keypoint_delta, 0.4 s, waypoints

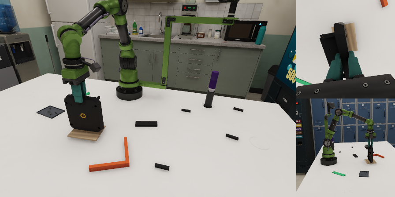R -251 291 548, -1 100 0, -17 0 -99, 18. Camera 468, 1 47 89, 100 -3 0

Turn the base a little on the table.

R498508500497500482503500516
